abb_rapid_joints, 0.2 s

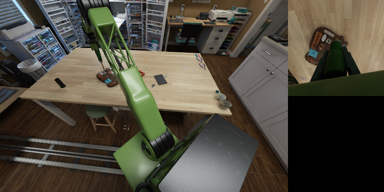R joints 7 46 73 0 60 -60, 1012 -116 189, 2 0 -100, 80 -60 1, 37. Torso joints 555. Base. Camera -2 146 710, 48 -41 -78, -65 -76 0
MoveAbsJ [7.0,46.5,73.0,0.3,59.7,-60.0], vmax, fine, tool0;
g_MoveTo 37.0;
Set_torso [555.0];
Set_base [0.0,0.0,0.0];

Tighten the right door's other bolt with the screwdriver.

MoveAbsJ [7.1,46.4,73.5,0.1,59.3,-51.0], vmax, fine, tool0;
g_MoveTo 28.7;
Set_base [0.1,0.1,0.0];
